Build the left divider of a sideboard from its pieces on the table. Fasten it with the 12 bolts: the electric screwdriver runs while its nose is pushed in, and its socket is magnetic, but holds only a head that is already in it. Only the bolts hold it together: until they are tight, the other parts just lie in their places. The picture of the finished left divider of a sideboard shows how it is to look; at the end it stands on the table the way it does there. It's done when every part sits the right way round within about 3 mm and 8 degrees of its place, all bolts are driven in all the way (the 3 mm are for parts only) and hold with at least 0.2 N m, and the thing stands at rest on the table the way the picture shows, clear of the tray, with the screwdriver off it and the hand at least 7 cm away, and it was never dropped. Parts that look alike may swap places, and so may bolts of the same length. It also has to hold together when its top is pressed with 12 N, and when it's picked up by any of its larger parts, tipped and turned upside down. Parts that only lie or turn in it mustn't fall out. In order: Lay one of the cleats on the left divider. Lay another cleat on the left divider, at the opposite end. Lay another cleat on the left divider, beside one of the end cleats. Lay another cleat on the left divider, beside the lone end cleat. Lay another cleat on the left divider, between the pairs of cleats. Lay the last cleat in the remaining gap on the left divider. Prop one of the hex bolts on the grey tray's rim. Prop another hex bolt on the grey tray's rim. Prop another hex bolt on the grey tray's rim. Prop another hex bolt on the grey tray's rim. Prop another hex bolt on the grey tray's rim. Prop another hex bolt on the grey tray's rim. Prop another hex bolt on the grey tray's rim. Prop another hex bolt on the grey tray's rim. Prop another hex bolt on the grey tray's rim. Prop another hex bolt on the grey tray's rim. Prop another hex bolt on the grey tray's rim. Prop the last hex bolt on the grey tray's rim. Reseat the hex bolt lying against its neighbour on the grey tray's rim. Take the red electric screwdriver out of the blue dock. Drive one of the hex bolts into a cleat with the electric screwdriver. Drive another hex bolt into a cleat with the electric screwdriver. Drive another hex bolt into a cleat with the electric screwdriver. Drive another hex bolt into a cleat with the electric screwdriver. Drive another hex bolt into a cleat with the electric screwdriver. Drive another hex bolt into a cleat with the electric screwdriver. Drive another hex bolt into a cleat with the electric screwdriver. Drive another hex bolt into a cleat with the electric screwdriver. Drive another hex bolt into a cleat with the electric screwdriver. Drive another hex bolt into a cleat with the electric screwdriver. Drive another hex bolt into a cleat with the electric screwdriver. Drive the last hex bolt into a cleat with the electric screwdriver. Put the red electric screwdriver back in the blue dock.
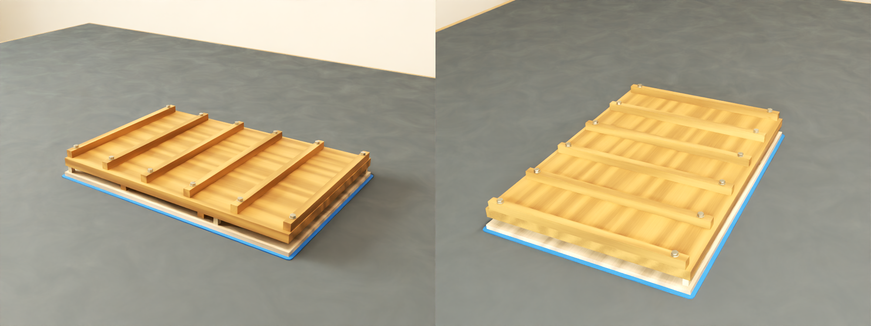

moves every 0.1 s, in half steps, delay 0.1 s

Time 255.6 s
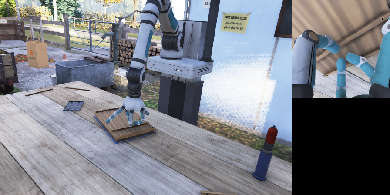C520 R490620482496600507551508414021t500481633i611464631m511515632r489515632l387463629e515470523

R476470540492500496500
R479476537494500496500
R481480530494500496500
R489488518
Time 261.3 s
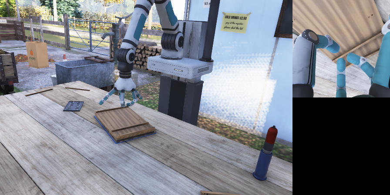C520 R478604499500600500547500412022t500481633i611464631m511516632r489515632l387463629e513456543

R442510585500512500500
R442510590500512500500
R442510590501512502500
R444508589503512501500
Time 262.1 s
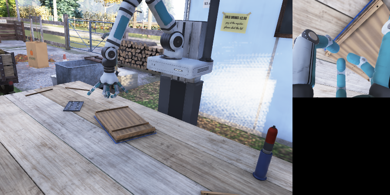C520 R455608534500600500532500405022t500481633i611464631m511516632r489515632l387463629e497457560

R439508586501512502500
R439510588503512501500
R440508590503512501500
R444508589503512501500
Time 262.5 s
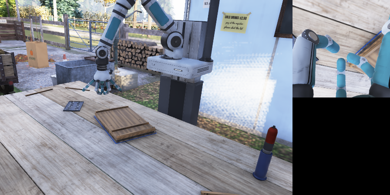C520 R441610553500600499523499403022t500481633i611464631m511516632r489515632l387463629e489460569

R445508586501512502500
R445508586501512502500
R443510587501512502500
R441510586502510499500
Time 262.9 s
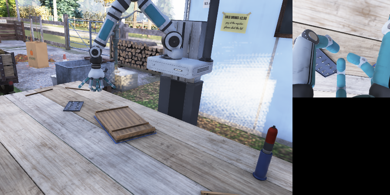C520 R426612575500600500513500401022t500481633i611464631m511516632r489515632l387463629e482465579

R441506586502510499500
R441506586501512502500
R442508585501512502500
R442508585501512502500
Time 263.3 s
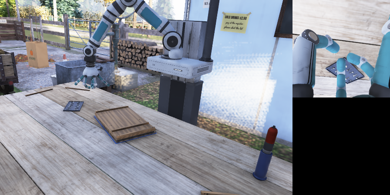C520 R413615594501600500504500400022t500481633i611464631m511516632r489515632l387463629e476472589

R442506585501512502500
R443506587503512501500
R445508586503512501500
R444508585500512500500
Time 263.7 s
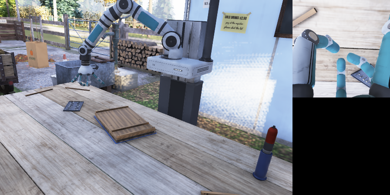C520 R399617613500600500495500400022t500481633i611464631m511516632r489515632l387463629e470482599

R444506583500512500500
R442506585501512502500
R443506587501512502500
R447506579501510502500
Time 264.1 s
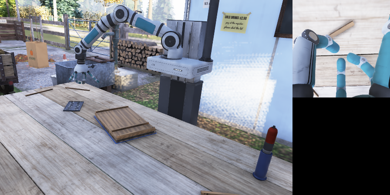C520 R386619632501600500486500401022t500481633i611464631m511516632r489515632l387463629e465496608

R456506564501508502500
R471504544503506501500
R487500519
hold
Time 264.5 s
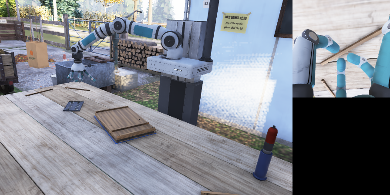C520 R377621646501600500480500402022t500481633i611464631m511516632r489515632l387463629e462512614

R502496499501500502500
hold
hold
hold
hold
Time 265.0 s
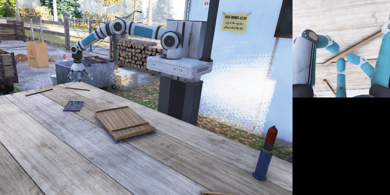C520 R376621646500600500479500402022t500481633i611464631m511516632r489515632l387463629e462513614

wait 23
R502502495
R500516481
R500530468500502500500
R500536462
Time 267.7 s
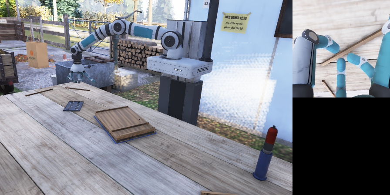C520 R376623644500600500479500402022t500481633i611464631m511516632r489515632l387463629e462513613

R503536465
R504534473
R502530482498502501500
R501524491
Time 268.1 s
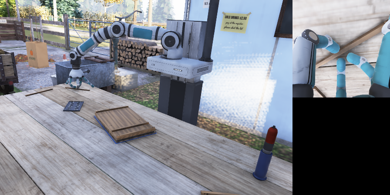C520 R376631637500600500478500402022t500481633i611464631m511516632r489515632l387463629e460517610

R501516497
R500504500501500502500
hold
hold
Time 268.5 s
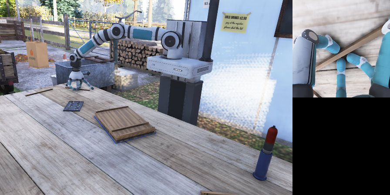C520 R376634636500600500478500403021t500481632i611464631m511515632r489515632l387463629e460520610

Rm500500501r500501501
hold
Rt500499501
R504498501
Rt500501501m499499501r501499501
R503498501t500505500m497496500r503496500
R503498501
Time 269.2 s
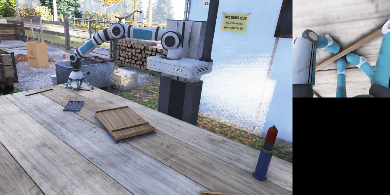C520 R376634636500600500478500403021t500482633i611464631m511515633r489515633l387463629e460519610

Rt500505500m497496500r503495500
Rt500505500m497496500r503496500
Rt500505500i501500499m497496500r503496500
Rt500501500m497496500r500499500
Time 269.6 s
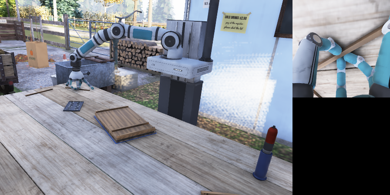C520 R376634637500600500478500403010t500487633i611464630m508511633r492511633l387463629e460519610

Rt500502498m499499498r501498498l501501501
Ri500500499l503501503
R503486501t500502498i499500500l505502504
R504460499l505502504
